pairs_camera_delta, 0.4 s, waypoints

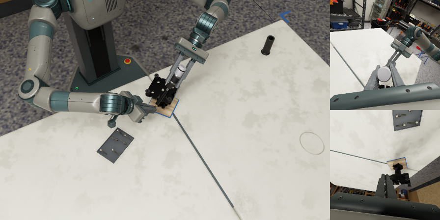R -53 -3 1403, 52 7 85, -59 -69 42, 4. L 31 -109 1335, -50 86 14, -85 -45 -29, 33. Base. Camera 2128, 1 -53 -85

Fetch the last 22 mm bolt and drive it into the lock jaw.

R: position x=+2 y=-6 z=-5 grip=-4 | L: position x=+0 y=-1 z=+0 grip=-15 | base forward=+0 left=+0 turn_left=+0.0
